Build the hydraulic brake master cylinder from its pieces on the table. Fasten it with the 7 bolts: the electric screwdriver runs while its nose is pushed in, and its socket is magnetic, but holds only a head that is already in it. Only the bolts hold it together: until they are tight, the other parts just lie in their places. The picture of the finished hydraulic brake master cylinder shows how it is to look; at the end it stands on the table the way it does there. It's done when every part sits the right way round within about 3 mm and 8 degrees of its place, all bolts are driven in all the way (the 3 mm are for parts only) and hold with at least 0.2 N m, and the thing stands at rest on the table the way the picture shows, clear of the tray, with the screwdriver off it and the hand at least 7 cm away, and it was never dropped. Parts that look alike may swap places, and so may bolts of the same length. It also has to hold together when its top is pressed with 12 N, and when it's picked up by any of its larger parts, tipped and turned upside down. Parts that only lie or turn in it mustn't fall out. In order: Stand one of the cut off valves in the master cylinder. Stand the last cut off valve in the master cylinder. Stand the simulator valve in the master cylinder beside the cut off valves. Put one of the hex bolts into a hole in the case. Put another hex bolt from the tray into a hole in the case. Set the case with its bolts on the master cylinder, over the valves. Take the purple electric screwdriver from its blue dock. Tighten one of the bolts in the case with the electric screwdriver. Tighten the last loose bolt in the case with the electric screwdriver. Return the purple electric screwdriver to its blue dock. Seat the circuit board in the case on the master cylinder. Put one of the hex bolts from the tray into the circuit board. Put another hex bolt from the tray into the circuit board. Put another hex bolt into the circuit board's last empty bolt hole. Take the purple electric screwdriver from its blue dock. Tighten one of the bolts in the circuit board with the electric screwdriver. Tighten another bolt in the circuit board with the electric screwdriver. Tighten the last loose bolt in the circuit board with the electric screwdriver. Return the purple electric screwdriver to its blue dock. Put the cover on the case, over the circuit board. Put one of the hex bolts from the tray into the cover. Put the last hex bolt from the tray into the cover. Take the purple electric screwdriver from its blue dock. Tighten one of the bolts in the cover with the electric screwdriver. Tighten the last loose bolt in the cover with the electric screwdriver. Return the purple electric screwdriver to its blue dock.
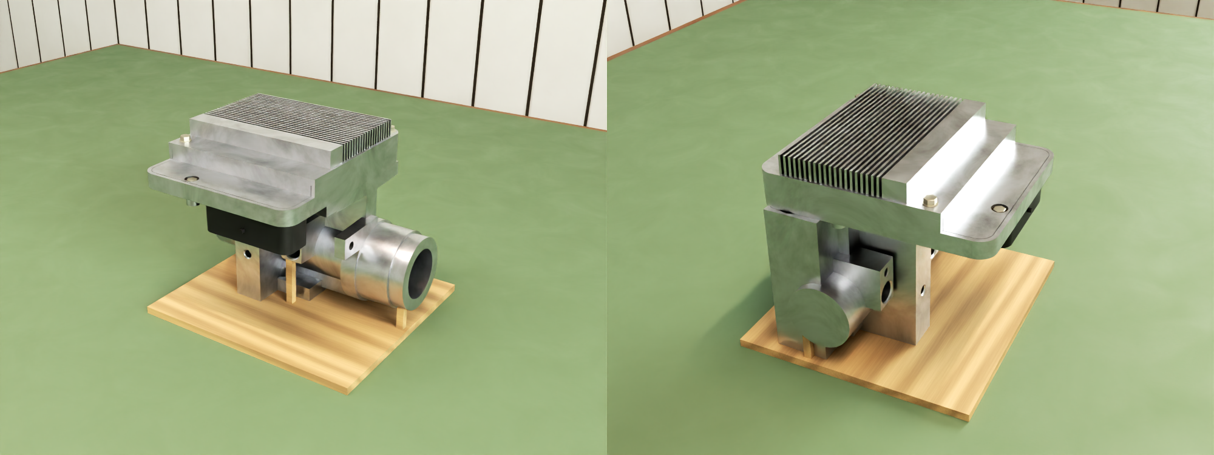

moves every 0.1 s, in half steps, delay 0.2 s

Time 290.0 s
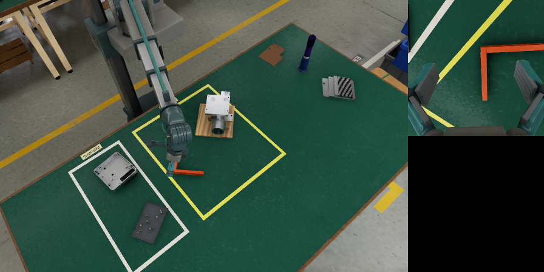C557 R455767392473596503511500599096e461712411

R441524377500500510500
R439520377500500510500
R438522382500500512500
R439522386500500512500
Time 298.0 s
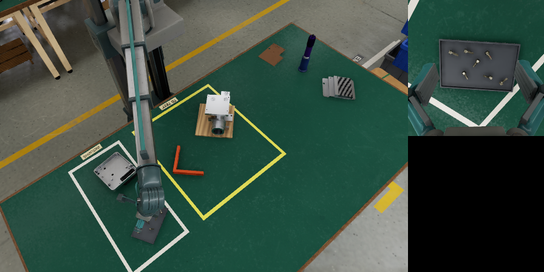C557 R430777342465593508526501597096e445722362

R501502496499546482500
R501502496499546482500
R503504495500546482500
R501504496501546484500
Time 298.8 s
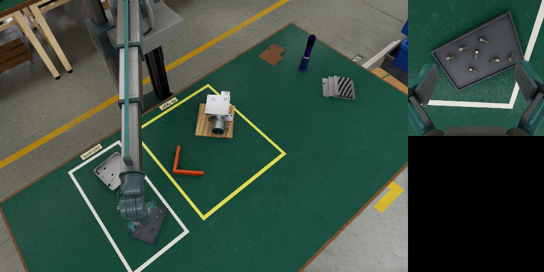C557 R430778341490598518567494574096e433721356

R501504496507546484460
R503504493509546486500
R503504493509546486460
R503502493511546486460
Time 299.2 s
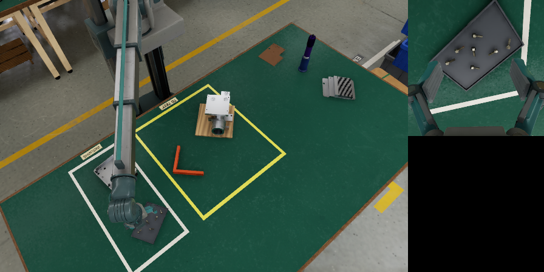C557 R431778341503598522583485553087e426722353

R501502496511546486460
R502502498513546485465
R504502497514544487500
R501502496516544487500
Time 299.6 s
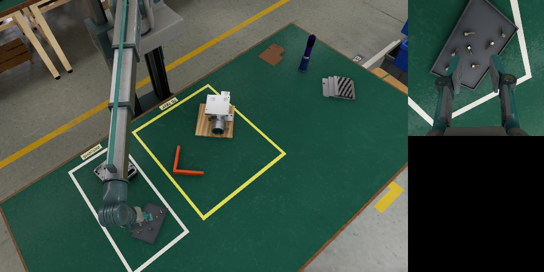C557 R431779340519595525593475526029e419723351

R501502496518544486500
R499502496518544486500
R501502496520544486500
R501502496520544488500
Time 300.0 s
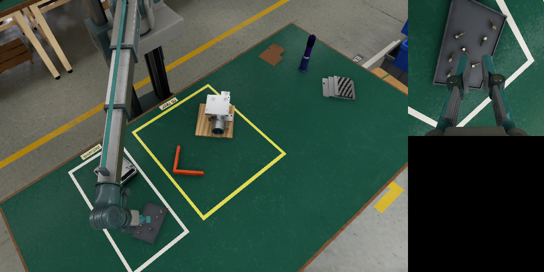C557 R431779339532591527594467500015e413725349

R501502496522542488500
R501502496522542488500
R501502496522540488500
R501502494524540487500
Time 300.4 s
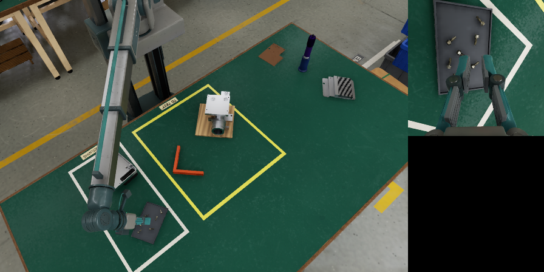C557 R432779338544586527589462477015e407729348

R503502493526540487500
R503504493526540487500
R501504496528540486500
R501504496528538486500
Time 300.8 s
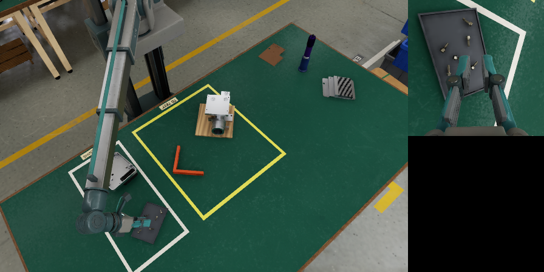C557 R432780337557578527577461449015e401732347

R501504494528538484500
R501504494529536484500
R501506496530536486500
R501508496532534486500
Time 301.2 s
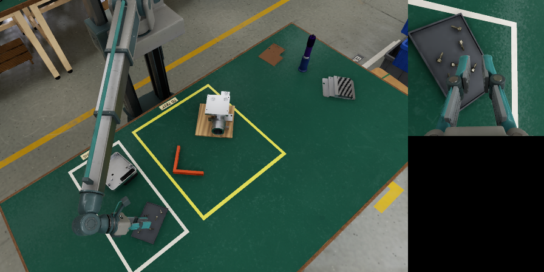C557 R432780336569569524560465428015e395737347

R503510495532534486500
R501510494533532483500
R501510494533532483500
R499512494535530483500
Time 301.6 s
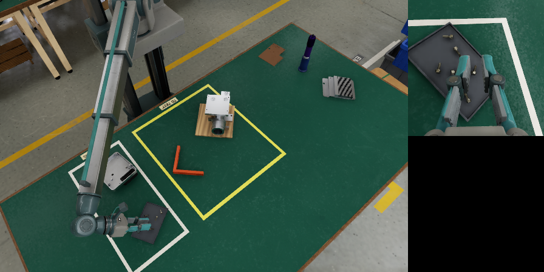C557 R432781336577560522545473415015e391744348

R501514496536530485500
R501514496534528485500
R501512496530524486500
R500508498522518489500
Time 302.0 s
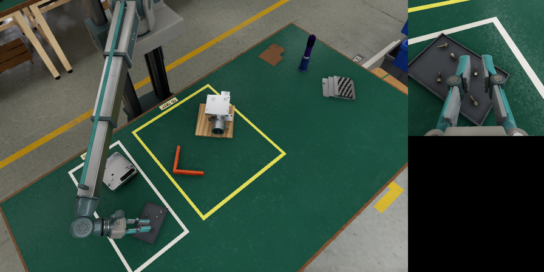C557 R432784334587547517525490404015e386751349

R498506498513510493500
hold
hold
hold
